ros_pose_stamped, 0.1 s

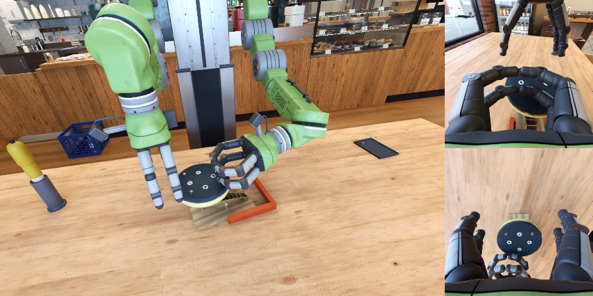R 613 -150 165, 0 0 -100, -97 -26 0, 126, tips 18 -74 146, 18 74 147, -18 74 147, -18 -74 147. L 620 -41 155, 25 -94 -22, -97 -25 0, 0, tips 18 9 129, 18 -8 129, -18 -9 130, -18 9 130. Base. Camera 971 -53 437, -84 8 -53, 14 99 -7
right_pose: {position: {x: 0.6133, y: -0.1498, z: 0.1649}, orientation: {x: 0.794, y: -0.608, z: -0.001, w: 0.001}}
right_gripper: {position: 0.1261}
right_thumb: {thumb_x: 0.0181, thumb_y: -0.0739, thumb_z: 0.1465}
right_index: {index_x: 0.0184, index_y: 0.0740, index_z: 0.1466}
right_middle: {middle_x: -0.0184, middle_y: 0.0741, middle_z: 0.1467}
right_ring: {ring_x: -0.0184, ring_y: -0.0740, ring_z: 0.1465}
left_pose: {position: {x: 0.6197, y: -0.0411, z: 0.1547}, orientation: {x: 0.617, y: -0.477, z: 0.497, w: 0.381}}
left_gripper: {position: 0.0003}
left_thumb: {thumb_x: 0.0185, thumb_y: 0.0087, thumb_z: 0.1292}
left_index: {index_x: 0.0184, index_y: -0.0076, index_z: 0.1289}
left_middle: {middle_x: -0.0184, middle_y: -0.0087, middle_z: 0.1298}
left_ring: {ring_x: -0.0184, ring_y: 0.0091, ring_z: 0.1298}
base: {forward: 0.0000, left: 0.0000, turn_left: 0.000}

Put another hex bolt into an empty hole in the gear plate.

right_pose: {position: {x: 0.6133, y: -0.1500, z: 0.1649}, orientation: {x: 0.794, y: -0.608, z: -0.001, w: 0.001}}
right_index: {index_x: 0.0184, index_y: 0.0739, index_z: 0.1466}
right_middle: {middle_x: -0.0184, middle_y: 0.0740, middle_z: 0.1467}
right_ring: {ring_x: -0.0184, ring_y: -0.0739, ring_z: 0.1466}
left_pose: {position: {x: 0.6189, y: -0.0401, z: 0.1503}, orientation: {x: 0.627, y: -0.483, z: 0.484, w: 0.374}}
left_gripper: {position: 0.0002}
left_thumb: {thumb_x: 0.0184, thumb_y: 0.0094, thumb_z: 0.1293}
left_index: {index_x: 0.0184, index_y: -0.0078, index_z: 0.1289}
left_middle: {middle_x: -0.0184, middle_y: -0.0071, middle_z: 0.1290}
left_ring: {ring_x: -0.0184, ring_y: 0.0074, ring_z: 0.1290}
base: {forward: 0.0000, left: -0.0001, turn_left: 0.000}
